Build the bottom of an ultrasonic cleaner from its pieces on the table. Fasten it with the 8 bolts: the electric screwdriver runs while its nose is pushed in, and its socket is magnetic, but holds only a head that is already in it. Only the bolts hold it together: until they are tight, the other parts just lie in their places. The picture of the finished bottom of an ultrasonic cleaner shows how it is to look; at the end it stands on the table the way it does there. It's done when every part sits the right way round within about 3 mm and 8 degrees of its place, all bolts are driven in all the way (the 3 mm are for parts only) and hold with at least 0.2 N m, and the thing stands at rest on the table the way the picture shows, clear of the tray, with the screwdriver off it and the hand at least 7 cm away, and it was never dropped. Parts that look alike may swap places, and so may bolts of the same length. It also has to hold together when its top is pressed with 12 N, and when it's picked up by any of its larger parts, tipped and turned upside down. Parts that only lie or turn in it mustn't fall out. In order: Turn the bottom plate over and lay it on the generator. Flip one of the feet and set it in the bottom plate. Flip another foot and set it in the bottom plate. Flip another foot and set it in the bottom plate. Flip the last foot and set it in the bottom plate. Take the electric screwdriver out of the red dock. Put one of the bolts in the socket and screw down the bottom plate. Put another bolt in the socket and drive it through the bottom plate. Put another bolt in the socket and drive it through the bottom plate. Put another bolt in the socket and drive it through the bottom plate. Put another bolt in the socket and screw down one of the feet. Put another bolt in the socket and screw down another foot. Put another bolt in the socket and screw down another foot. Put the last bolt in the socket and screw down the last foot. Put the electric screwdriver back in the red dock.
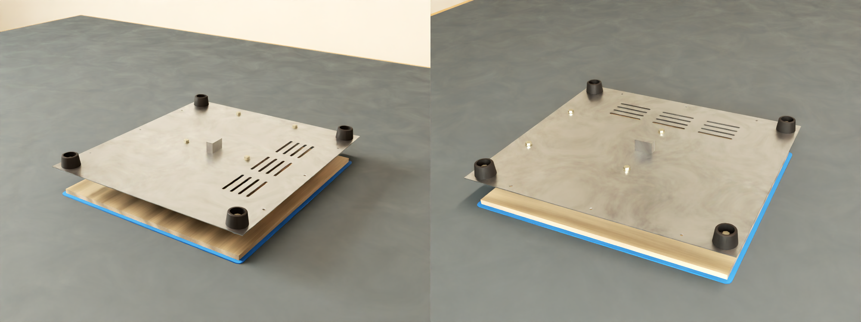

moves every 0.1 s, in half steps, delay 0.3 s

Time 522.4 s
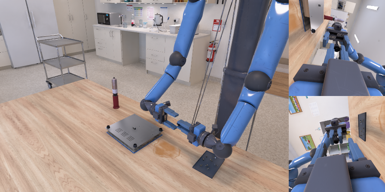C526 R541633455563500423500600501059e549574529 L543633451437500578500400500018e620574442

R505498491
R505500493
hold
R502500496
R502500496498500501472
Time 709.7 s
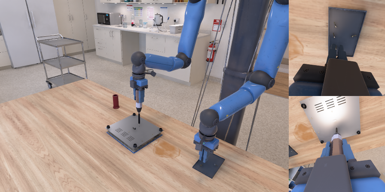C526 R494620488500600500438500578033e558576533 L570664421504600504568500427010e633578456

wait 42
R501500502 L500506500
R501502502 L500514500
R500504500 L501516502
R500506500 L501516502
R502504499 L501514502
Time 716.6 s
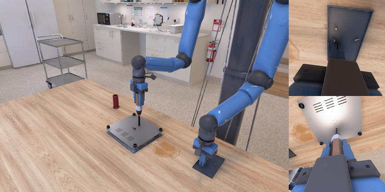C526 R494625488500600500438500578033e558576534 L570670422504600504569500427002e630577454

R503506503 L500498500
L500492500
R500508503 L500482500
R498508504502500499500 L498476501
L497470503
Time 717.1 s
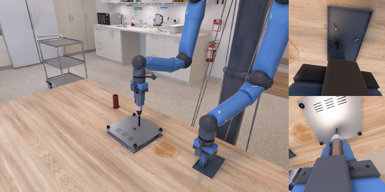C526 R494625488499600500438500578033e559577534 L570670422504600504569500427002e630577454

R498506501 L497468503
L498466501
R500506497 L500468500
L502472499
R503506500 L502480499
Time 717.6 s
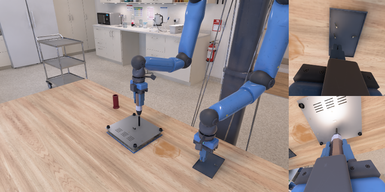C526 R494625488500600500437500578033e558576534 L569661422504600504569500427002e634578456

L502488499
hold
L500498500
R500506503
hold
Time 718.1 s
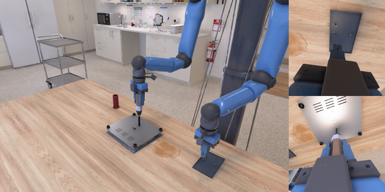C526 R494626488500600500438500578033e558577534 L570656422504600504569500427002e635578457

R501506502
hold
hold
hold
hold
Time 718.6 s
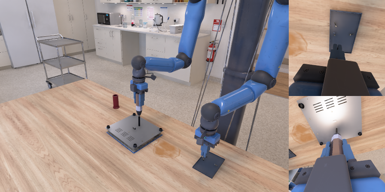C526 R494626488500600500438500578033e559577534 L570656422504600504569500427002e635578457

hold
hold
hold
R501506502
hold
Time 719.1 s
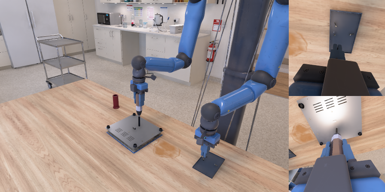C526 R494626488500600500438500578033e559577534 L570656422504600504569500427002e635578457

hold
R501506502
hold
hold
R501506502
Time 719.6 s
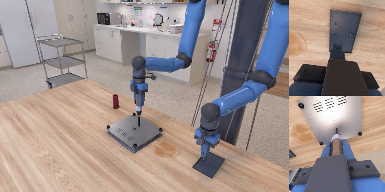C526 R494626488500600500438500578033e559577534 L570656422504600504569500427002e635578457

hold
R501508502
hold
hold
hold
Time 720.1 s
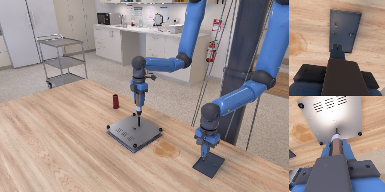C526 R494626488500600500438500578033e559577534 L570656422504600504569500427002e635578457

hold
hold
R501508502
hold
hold
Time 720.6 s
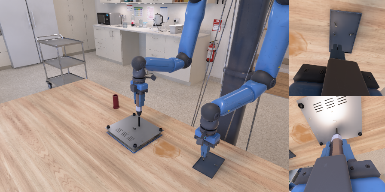C526 R494626488500600500438500578033e559577534 L570656422504600504569500427002e635578457

hold
hold
R501508502
hold
hold
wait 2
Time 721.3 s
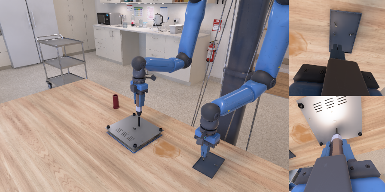C526 R494626488500600500437500578033e559577534 L570656422504600504569500427002e635578457

hold
hold
hold
hold
hold
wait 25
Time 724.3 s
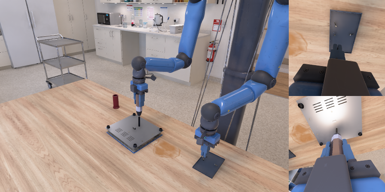C526 R494626488500600500438500578033e559577534 L570656422504600504569500427002e635578457

hold
hold
hold
hold
hold
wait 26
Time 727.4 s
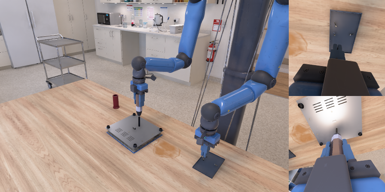C526 R494626488500600500438500578033e559577534 L570656422504600504569500427002e635578457

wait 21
L498500501500498500500
L496500501501492502500
L494500502501482502500
L491500505503472500500
L486500509504460502500
L483502511507446502500
L480504514510436502500
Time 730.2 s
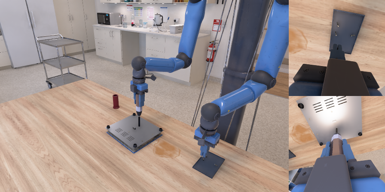C526 R494626488500600500438500578033e559577534 L569656422503600506578501437002e635578457

L479502512510434502500
L480502511510434500500
L480500514512432498500
L480498514514430499500
R501506502 L477500513516430497500
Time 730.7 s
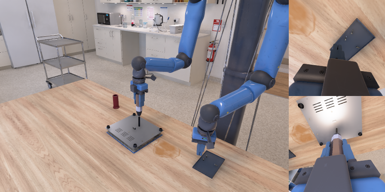C526 R494626488500600500438500578033e559577534 L564657425497599512599505484002e634578456

R501504502 L477502513516432495500
R501504502 L479500512515434493500
R501502502 L480500514518436493500
R501498502 L480500514519434492500
R501496502 L480500514520434489500
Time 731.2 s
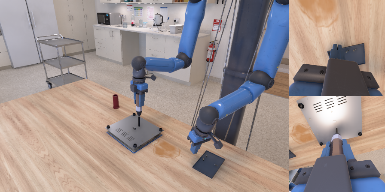C526 R494626488500600500438500578033e559577534 L558657429489597521587499549002e632578455

R501494502 L483500514520436489500
R500492503 L483498514521438491500
R500488503 L483496514522436489500
R500484503 L481496515524434485500
R500484500 L479498515526434484500
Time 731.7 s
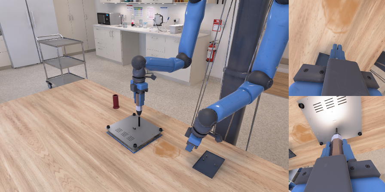C526 R494626488500600500437500578033e559577534 L553657433482594529542480589002e630577454

R502484499 L477500513526436484500
R502482499 L480500514526440484500
R502480499 L480498514527442483500
R503480497 L480498514529440482500
R507480496497500497500 L480498514530440480500
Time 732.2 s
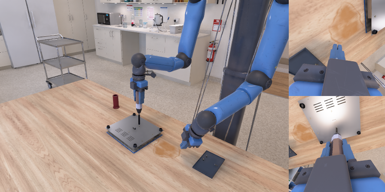C526 R494622488500600500438500578033e558576534 L547657437474589537480457588002e628577452

R512480490492500494500 L483498514529442479500
R519482482488500492500 L482498512529444479500
R527486473486500489500 L482500512531444477500
R532488466483500486500 L482500512534444475500
R536490462479500484500 L480500514537444475500
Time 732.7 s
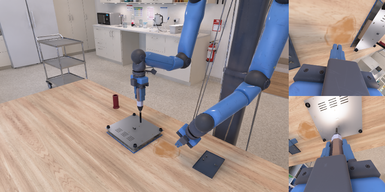C526 R496617486503600496438505578033e558576533 L541656440467583544430447548002e625576451

R540492460478500482500 L479500512535444474500
R542492460478500482500 L480498511535446474500
R541490461478500482500 L482498512535450474500
R537490467479500484500 L482498512535452474500
R533494471481500487500 L480498511534454475500
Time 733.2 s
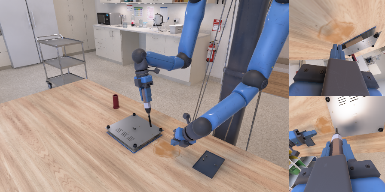C526 R505615476518596479440528575033e558577534 L535657444461576552409462487002e621576449

R527498473486500489500 L485498510528462477500
R522502477490500490500 L489498506520472484500
R516510482 L494500502514482489500
R513514487497500500500 L497500503509490492500
R508512491 L498498501503496497500
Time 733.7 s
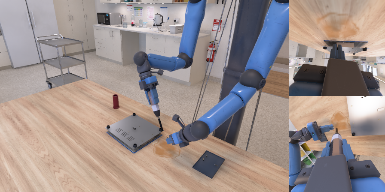C526 R515614467531588463446548568033e561577535 L530656447455569556419495441002e617574447

R505508493 L501500502
R503504497
R502502499499500498500 L503498500
R502500499
hold
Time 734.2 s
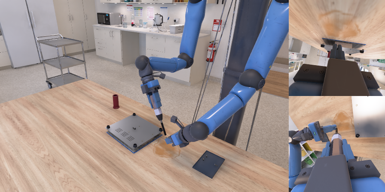C526 R517618464531587462446549568033e562577535 L530657447454568557422500437002e616574446

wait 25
R500500500
R500502497
R501504494
R502504496
R502502499
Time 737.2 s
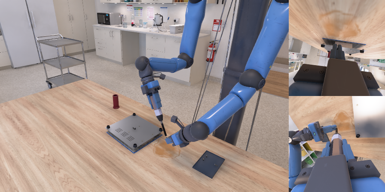C526 R517619464531587461446550568033e562577535 L530656447454568557422500438002e617574447

R502500499
R502500499
R503500500
hold
hold
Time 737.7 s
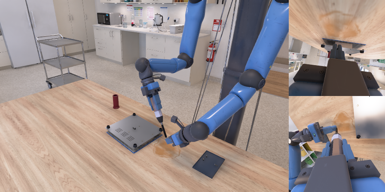C526 R517620463531587462446550568033e561577535 L530657447455569557422500438002e617574447

R502500499
R500500497
R499500498
R497502500 L498496501
hold
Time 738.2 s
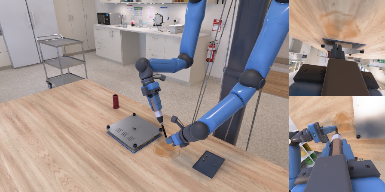C526 R517620463531587462446550568033e561577535 L530657447455569557422500438002e617574447

R500502503
R504502505
R505500503
R507498499
R507498496
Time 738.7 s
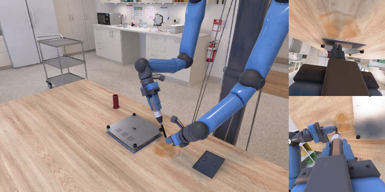C526 R517620464532587461446550568033e561577535 L530657447455569557422500438002e617574447

R505498496
R501498494
R499502496
R502504499
R504506499
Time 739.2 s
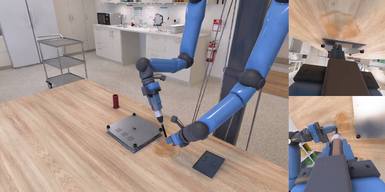C526 R517620463531587462446549568033e562577535 L530656447455569557422500438002e617574447

R506508495
R508508494
R506504492
R505500496
R502496499
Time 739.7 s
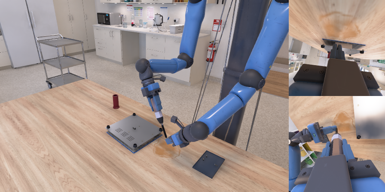C526 R518621463532587461446550568033e561577535 L530657447455569557422500438001e617574447

R501498502
hold
hold
hold
hold
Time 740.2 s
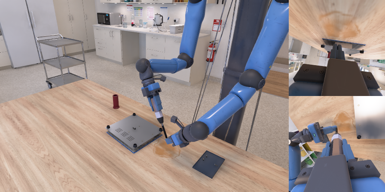C526 R518621462531587461446550568033e562577535 L530657447455569557422500438001e617574447

hold
hold
hold
hold
hold
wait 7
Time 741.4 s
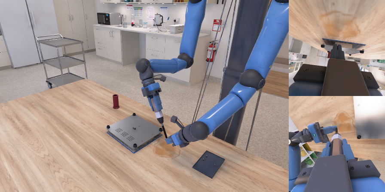C526 R518621462531587462446550568033e562577535 L530657447455569557422500438001e617574447

hold
hold
hold
hold
hold
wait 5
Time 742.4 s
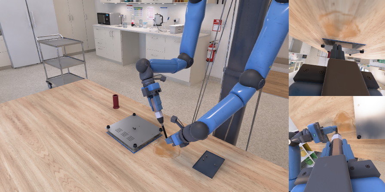C526 R518621462531587462446550568033e562577535 L530657447455569557422500438001e617574447

hold
L498498501501500502514
R503498500
hold
R502496499 L501498502
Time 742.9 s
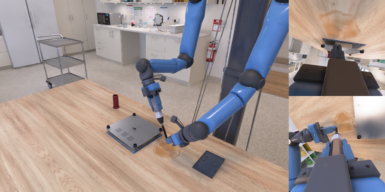C526 R518621462531587462446550568033e562577535 L530657447455569557422500438001e617574447

R500496500
hold
hold
hold
R498494501
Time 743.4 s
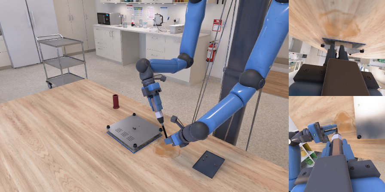C526 R518621463531587462446550568033e562577535 L530656447454568557422500438015e617574447

R498490504
R497486505
R495484507
R494480508
R495478509
R495480509 L502498499
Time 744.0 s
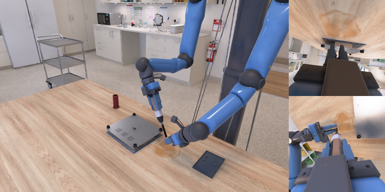C526 R517619463531587461446550568033e561577535 L530656447454568557422500438015e617574447

R501488507503500503500 L506494498500498497500
R504496507508500506500 L515492496498496494496
R507500512513500510500 L527492488494494489500
R511498520516500513500 L542492481490492482500
R515500524521500516500 L558494473485488476500
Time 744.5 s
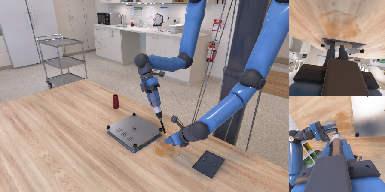C526 R516615465530587462445549568033e561577535 L530656447455568557422501437015e617574447

R517502527525500518500 L571498467484486471500
R517500524524500519500 L580502463481482467500
R515500524524500519500 L587504455477480465500
R513502523522500518500 L594504451475478463500
R512502518519500513500 L599504453474476465500
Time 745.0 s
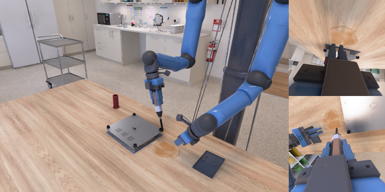C526 R519616471515597482439524576033e566578537 L546654439466583543431509428011e632578454

R510502515513500510500 L596504453472476466500
R508502509509500508500 L590504455472478469500
R504502505 L578506459476480473500
R501500502 L565512465479482478500
L548516471483486483500
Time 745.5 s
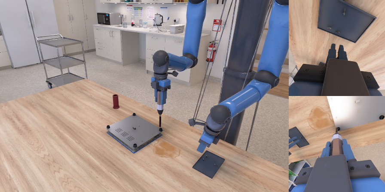C526 R522617477501600499438502578033e569578539 L572655426489598516452509413011e643578462

R500498500 L533518481487492487500
L518520490492496494500
L507520496
L502514499
L502508499
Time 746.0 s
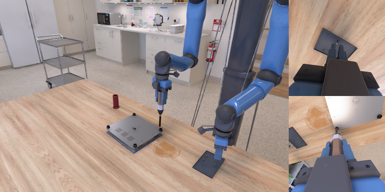C526 R523618477500600500438500578033e569578539 L586659419505600499465501406011e646578464

hold
L500500500
hold
hold
hold
